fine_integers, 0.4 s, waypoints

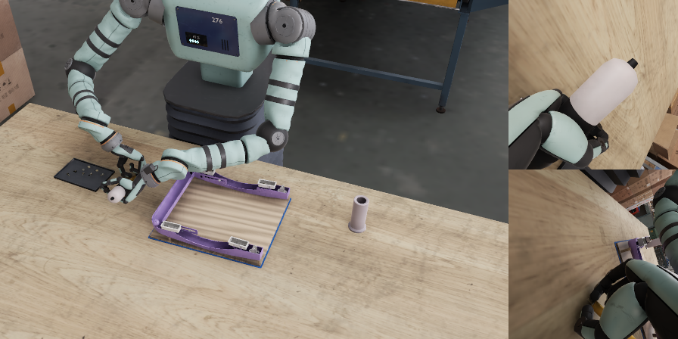R 396 -119 -1, 29 11 -95, -39 92 -1, 4, tips 16 27 90, 15 50 91, 5 38 53. L 528 -123 72, 27 -95 16, -43 2 90, 0, tips 13 -31 102, 17 -37 103, 4 -35 101. Base. Camera 1477 688 1132, -71 -28 -64, -37 93 1
39557,-11899,-96,-5596,27791,680,380,1602,2732,9004,1525,4984,9101,538,3761,5285,52781,-12332,7195,14366,-1002,5786,0,1318,-3100,10201,1734,-3666,10308,354,-3542,10083,0,0,0

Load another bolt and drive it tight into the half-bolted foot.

39336,-12064,877,-5570,27795,674,239,1508,2852,9059,1488,5024,9193,538,3761,5785,52718,-12343,7200,14378,-942,5837,0,1927,-4827,9577,1436,-1565,8907,375,-3521,10087,1,-3,0
